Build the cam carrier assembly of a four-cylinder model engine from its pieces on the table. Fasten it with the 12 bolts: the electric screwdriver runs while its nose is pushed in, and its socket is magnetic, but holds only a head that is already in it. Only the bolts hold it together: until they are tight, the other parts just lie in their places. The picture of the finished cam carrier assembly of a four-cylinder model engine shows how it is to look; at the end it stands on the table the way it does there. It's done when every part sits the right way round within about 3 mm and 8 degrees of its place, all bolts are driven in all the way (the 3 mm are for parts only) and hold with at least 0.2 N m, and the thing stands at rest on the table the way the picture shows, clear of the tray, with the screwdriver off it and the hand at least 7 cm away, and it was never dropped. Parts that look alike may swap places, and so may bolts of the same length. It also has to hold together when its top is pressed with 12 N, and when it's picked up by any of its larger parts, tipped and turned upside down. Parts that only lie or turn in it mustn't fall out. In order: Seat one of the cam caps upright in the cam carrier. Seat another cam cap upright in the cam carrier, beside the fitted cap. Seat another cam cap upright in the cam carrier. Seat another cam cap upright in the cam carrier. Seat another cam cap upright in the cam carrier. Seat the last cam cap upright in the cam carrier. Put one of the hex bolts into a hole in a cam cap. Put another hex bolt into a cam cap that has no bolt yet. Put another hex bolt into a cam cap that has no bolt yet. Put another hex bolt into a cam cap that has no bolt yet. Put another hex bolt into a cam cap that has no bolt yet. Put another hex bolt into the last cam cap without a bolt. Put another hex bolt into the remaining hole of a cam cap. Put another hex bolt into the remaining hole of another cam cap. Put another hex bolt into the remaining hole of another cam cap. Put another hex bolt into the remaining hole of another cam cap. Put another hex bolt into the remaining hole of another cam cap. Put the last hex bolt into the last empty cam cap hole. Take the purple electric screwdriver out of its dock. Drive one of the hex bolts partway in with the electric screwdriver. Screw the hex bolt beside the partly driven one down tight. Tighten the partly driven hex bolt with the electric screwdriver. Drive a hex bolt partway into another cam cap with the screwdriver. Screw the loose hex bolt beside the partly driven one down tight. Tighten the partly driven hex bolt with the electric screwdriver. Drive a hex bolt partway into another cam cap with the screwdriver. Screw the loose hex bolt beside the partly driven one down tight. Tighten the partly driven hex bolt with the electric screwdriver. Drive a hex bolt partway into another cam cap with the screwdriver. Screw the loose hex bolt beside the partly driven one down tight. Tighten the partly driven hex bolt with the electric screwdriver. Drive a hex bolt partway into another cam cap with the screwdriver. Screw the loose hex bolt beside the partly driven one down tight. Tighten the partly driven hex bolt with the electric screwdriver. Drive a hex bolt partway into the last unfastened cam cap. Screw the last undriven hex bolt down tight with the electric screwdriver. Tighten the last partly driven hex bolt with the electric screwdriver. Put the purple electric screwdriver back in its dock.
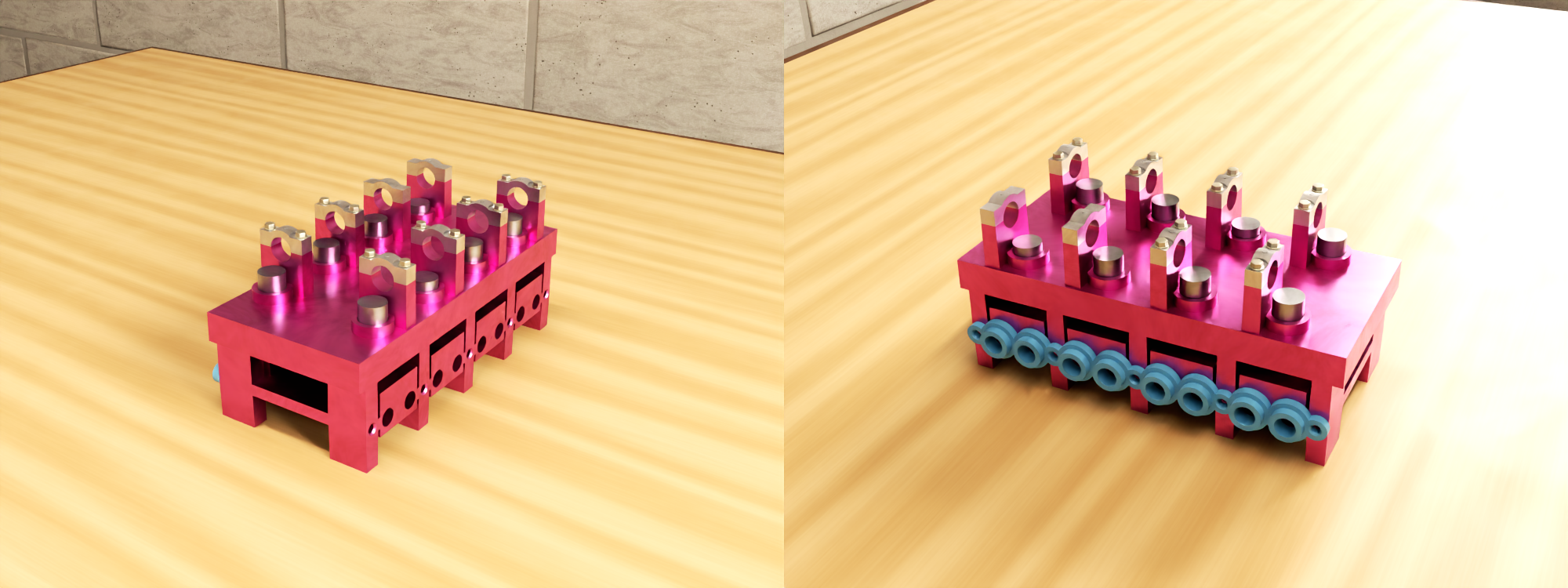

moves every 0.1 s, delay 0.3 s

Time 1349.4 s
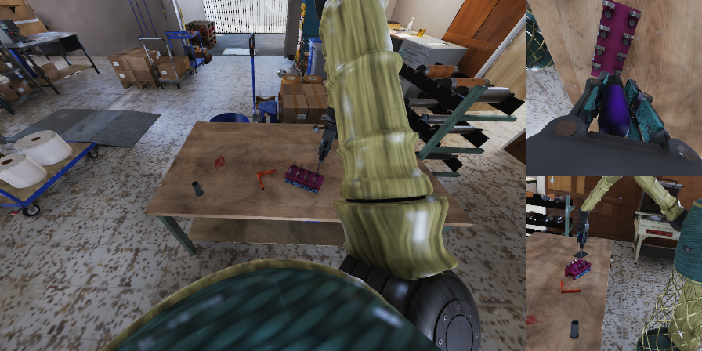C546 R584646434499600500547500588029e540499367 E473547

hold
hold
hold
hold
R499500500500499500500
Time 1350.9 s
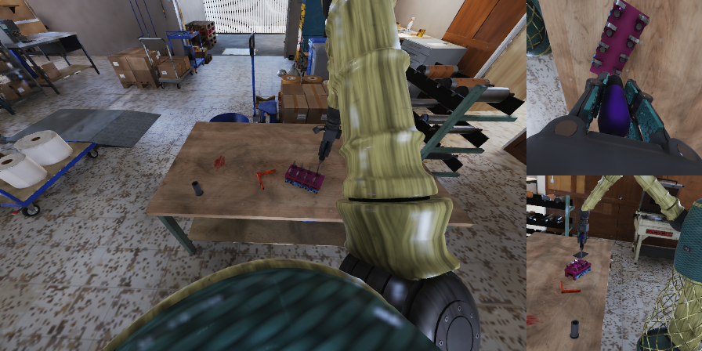C546 R584646434500600500530500595029e544498366 E473547

R499501500
R499501499500499500500
R500501499
hold
hold
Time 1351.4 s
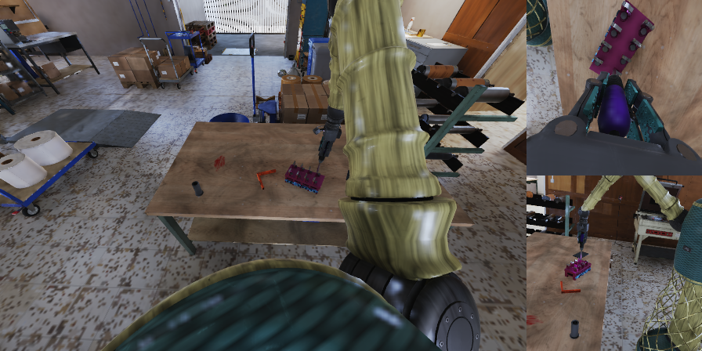C546 R584647434499600500521500598029e546497366 E473547

hold
hold
hold
hold
R500499500500501501500
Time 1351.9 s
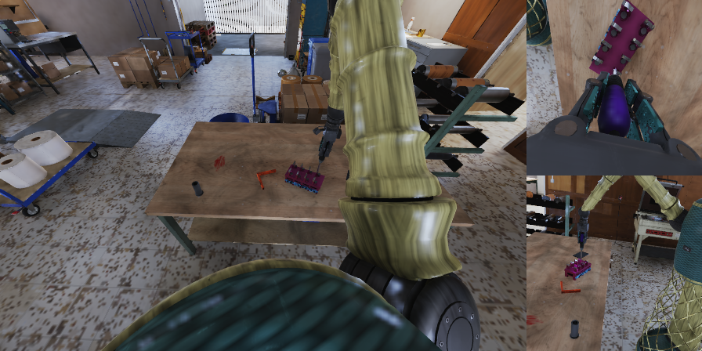C546 R584647434499600500520500598029e546497366 E473547

R500496500500503501500
R502494502500509500500
R504491504500516500500
R504493504500517500500
R503496503500515499500
R503499502500510499500
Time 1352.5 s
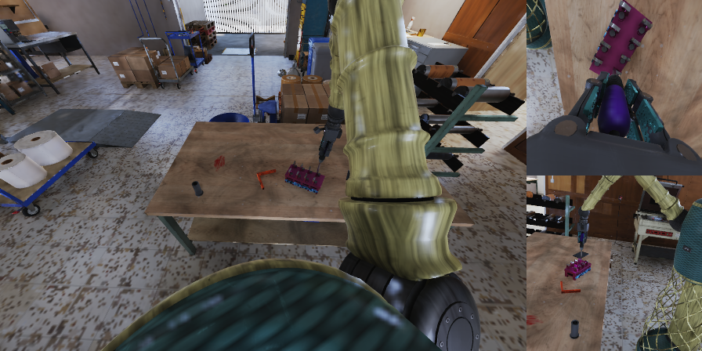C546 R585645435499600500533500594029e544497366 E473547

hold
hold
R500498499
hold
hold
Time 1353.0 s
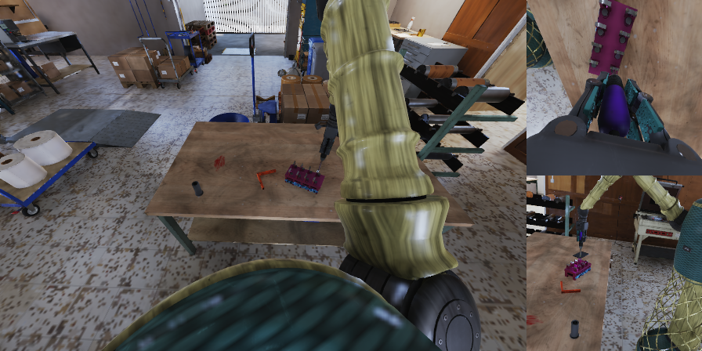C547 R586644436499600500547500588029e541499367 E473547

hold
hold
hold
hold
hold
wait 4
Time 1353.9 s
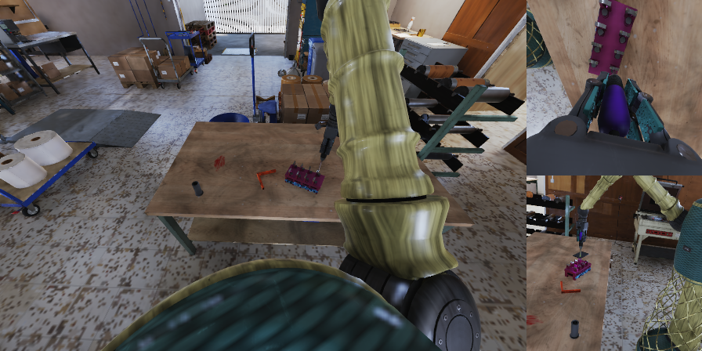C546 R586644436499600500547500588029e541499367 E473547

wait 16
R498498498
R495499495
R494500494
R495501495
R497501497
hold
R500500499
R500500499
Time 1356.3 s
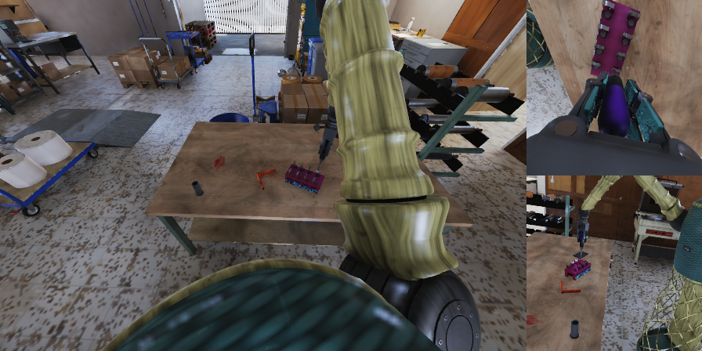C546 R584645434499600500547500588029e540498366 E473547

hold
R499499499
hold
R499500499
hold
R500499499
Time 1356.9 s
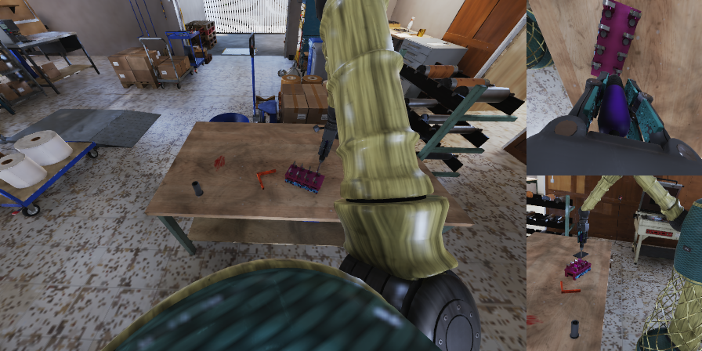C546 R584646434499600500547500588029e540499366 E473547

hold
hold
hold
hold
hold
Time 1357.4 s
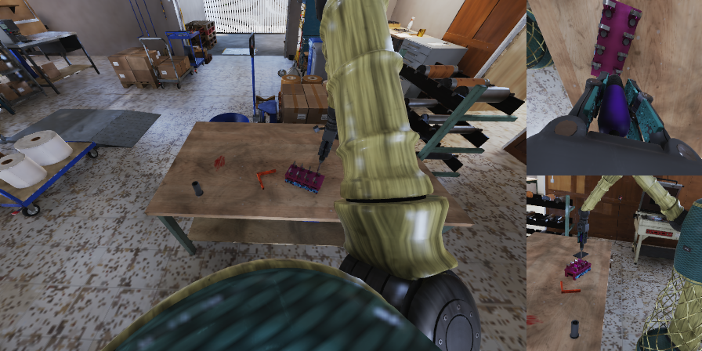C546 R584647434499600500547500588029e540499367 E473547

hold
hold
hold
hold
hold
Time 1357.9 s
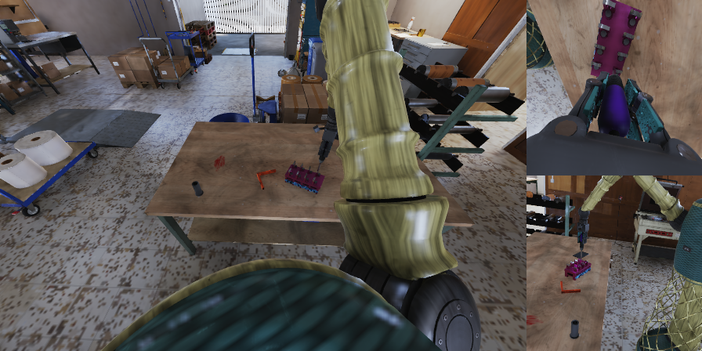C546 R584647434499600500547500588029e541499367 E473547

hold
hold
R499498499
R498498499
R498499499
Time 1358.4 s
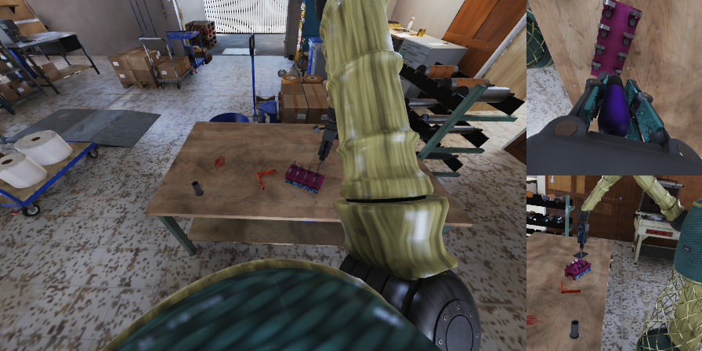C546 R584647434499600500547500588029e541499367 E473547

hold
hold
hold
hold
hold
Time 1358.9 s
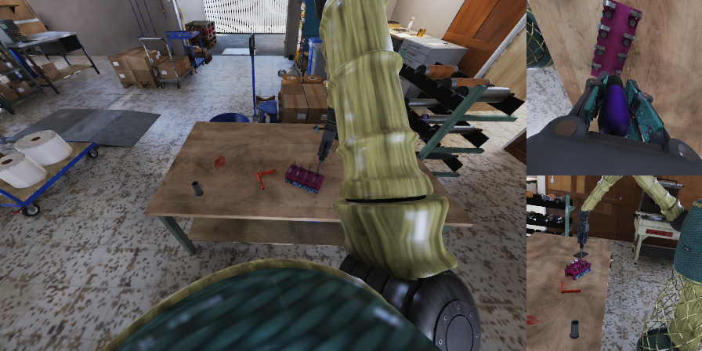C546 R584647434499600500547500588029e540499367 E473547

hold
hold
hold
hold
hold
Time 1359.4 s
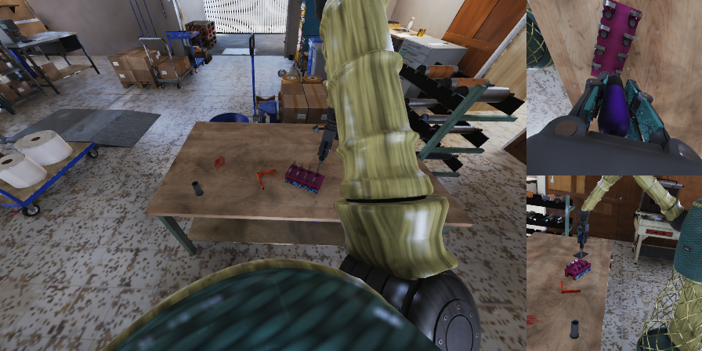C546 R584647434499600500547500588029e540499367 E473547

hold
hold
hold
hold
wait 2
R499500499
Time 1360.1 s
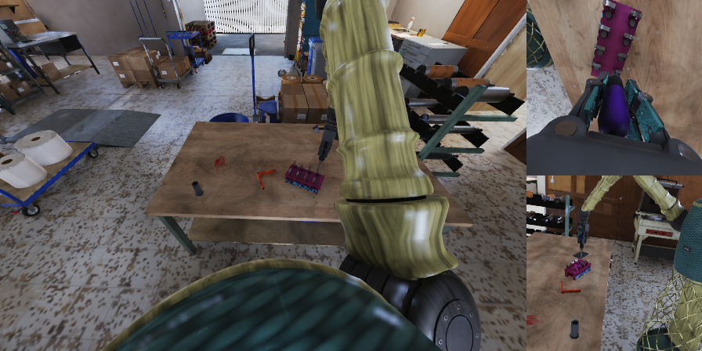C546 R584647434499600500547500588029e540499367 E473547

R499503499
R499504499
R500504499
hold
R500503500
R499504500
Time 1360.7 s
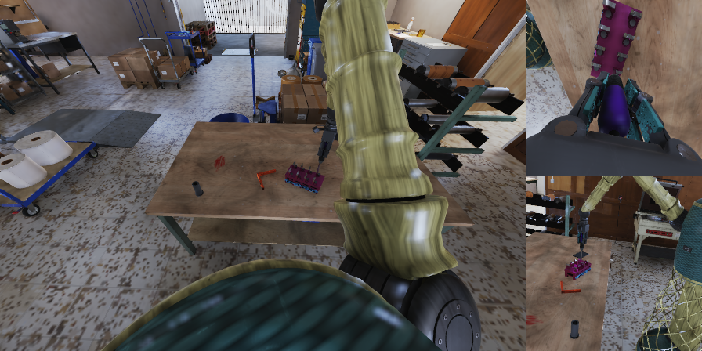C546 R584648434500600501547500588029e541499367 E473547

R499504499
hold
R500503499
hold
R500504500
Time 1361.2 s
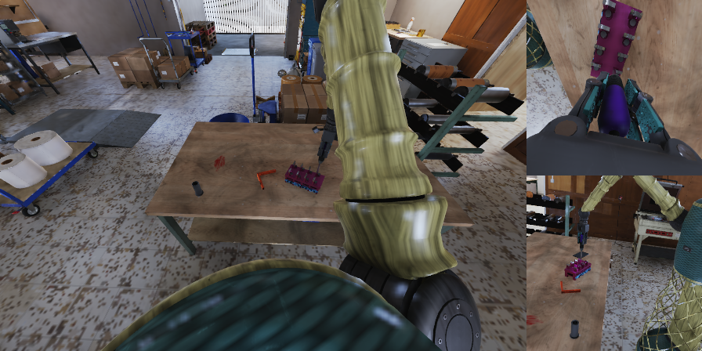C546 R584648434500600501547500588029e540500367 E473547

hold
hold
hold
hold
hold
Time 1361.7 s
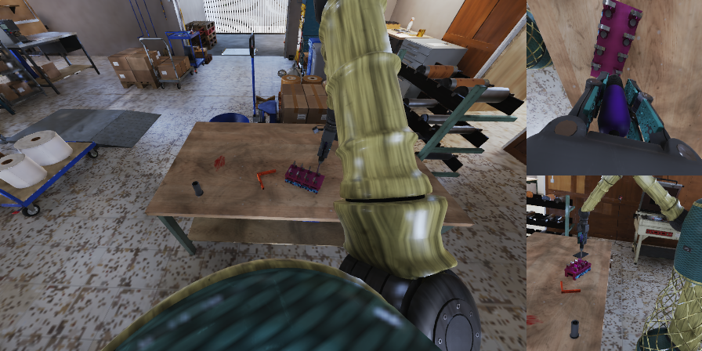C546 R584648434500600500547500588029e540500368 E473547

hold
hold
hold
R500503499
hold
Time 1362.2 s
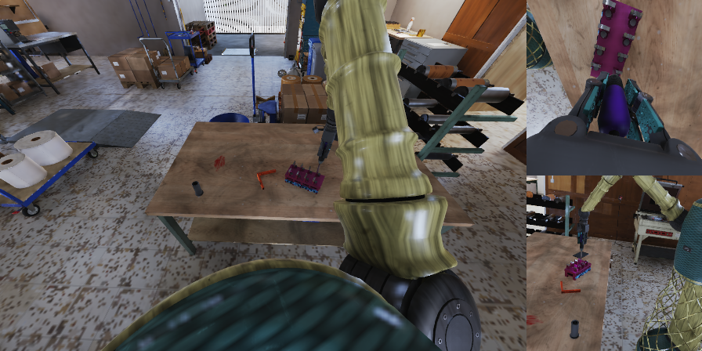C546 R584648434499600500547500588029e541500368 E473547

hold
hold
R499504499
hold
R499504499
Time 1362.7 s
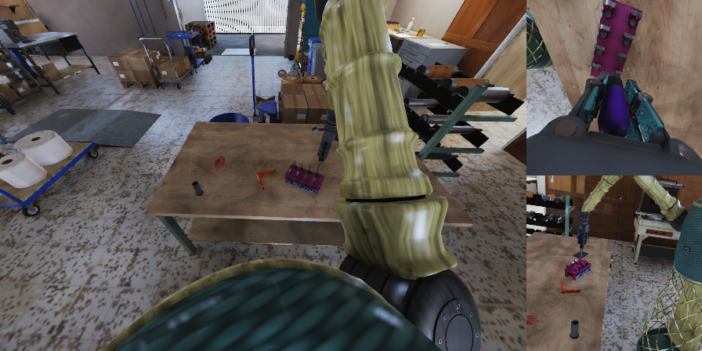C546 R584648434499600500547500588029e541500368 E473547

R500505499
hold
hold
R499505499
hold
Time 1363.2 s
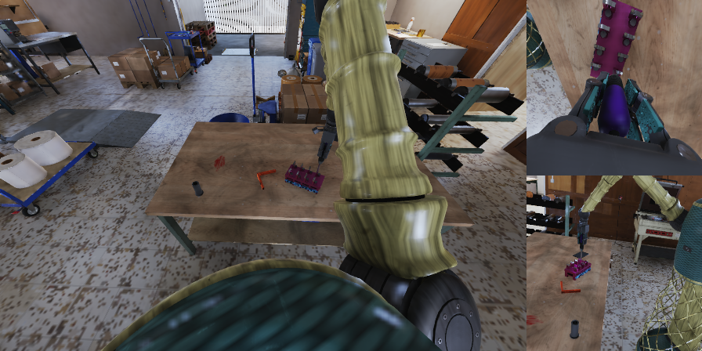C546 R584649434499600501547500588029e541500368 E473547

hold
R500505500499500501500
hold
R500506499
hold
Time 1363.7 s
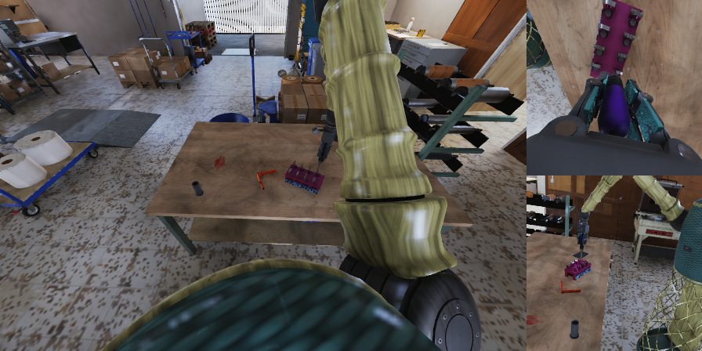C546 R584649434500600500547500588029e541500368 E473547

R499505499
hold
R499505499
R499506499
hold
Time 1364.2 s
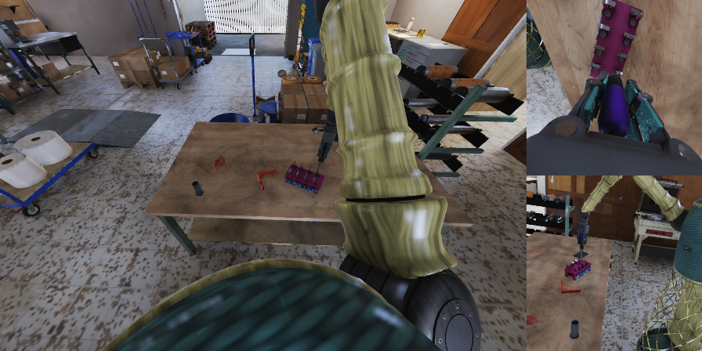C546 R584649434499600500547500588029e541501368 E473547

R499505499
hold
R499505499
R499506499
hold
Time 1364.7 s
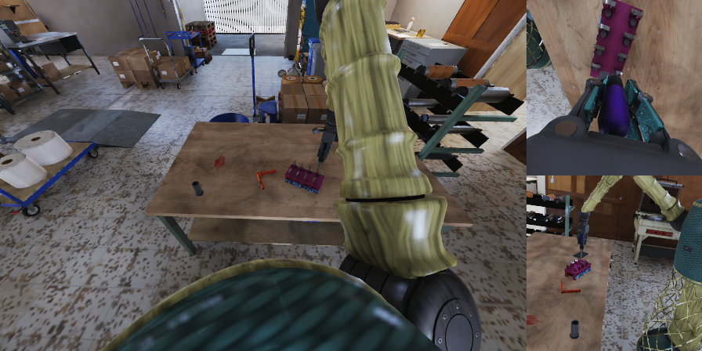C546 R584649434499600500547500588029e541501368 E473547

hold
hold
hold
hold
hold
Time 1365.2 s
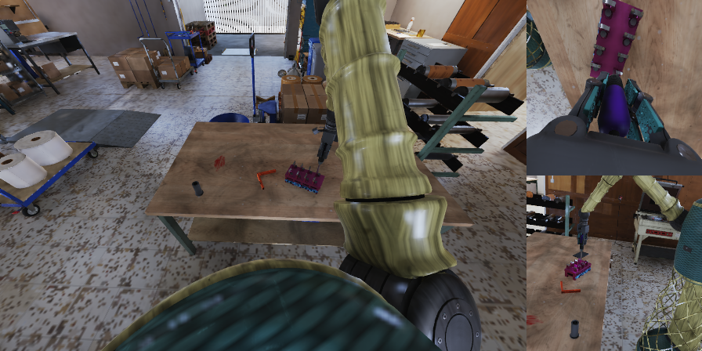C546 R584650434499600500546500589029e541501368 E473547

hold
hold
hold
hold
hold
